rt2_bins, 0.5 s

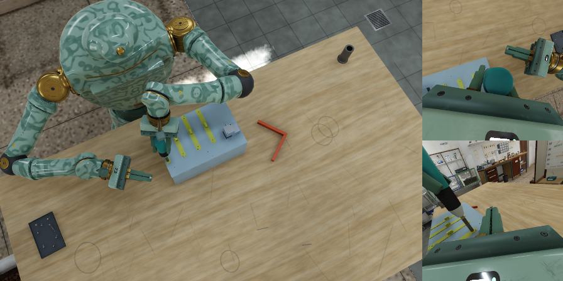R 537 -77 212, 57 81 -12, 81 -58 -6, 2. L 490 5 293, 42 -23 -88, -50 -87 0, 34. Base. Camera 864 8 1384, -29 13 -95, 43 90 0

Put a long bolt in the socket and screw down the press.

0 139 159 138 132 112 129 255 128 128 127 128 128 128 255 128 128 128
